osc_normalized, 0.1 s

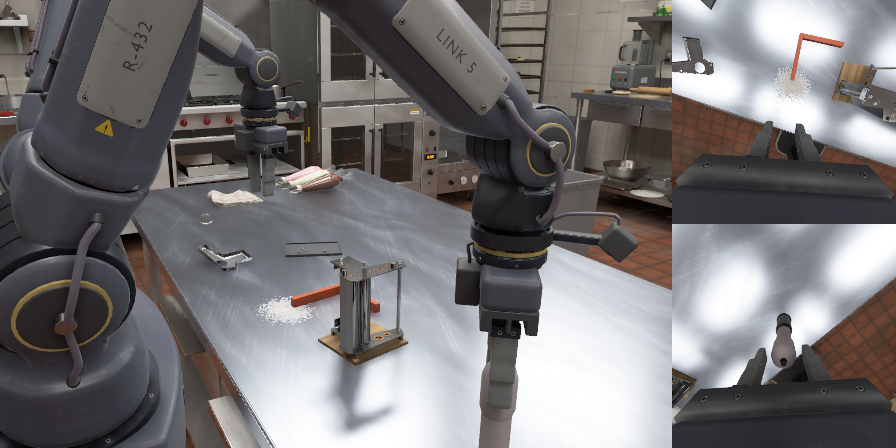R 426 -327 224, 0 0 -100, -63 -78 0, 50. L 432 354 261, -1 1 -100, 26 -96 -1, 31. Base. Camera 69 -699 529, 42 86 -30, 90 -45 0

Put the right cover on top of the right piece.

[0.001, 0.002, 0.070, -0.001, -0.001, 0.042, 0.10, -0.006, 0.097, -0.055, 0.010, 0.007, 0.109, 0.09, 0.000, 0.000, 0.000]
